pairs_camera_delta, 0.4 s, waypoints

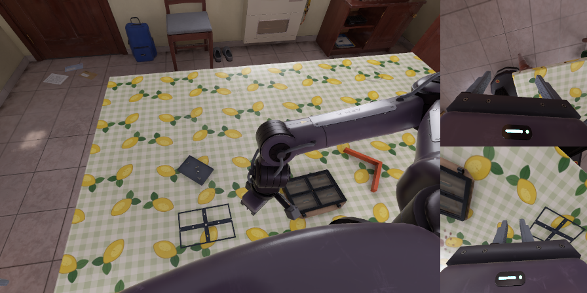R 109 175 629, 0 57 82, -73 56 -39, 26. L -503 349 443, 0 57 82, 18 -81 56, 98. Base. Head -20 55. Camera 695, 0 -57 -82

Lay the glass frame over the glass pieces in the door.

R: position x=-80 y=+23 z=+0 rotation rx=+0.1 ry=-21.6 rz=-30.6 | L: position x=+0 y=+0 z=+0 | base forward=+0 left=+0 turn_left=+0.0
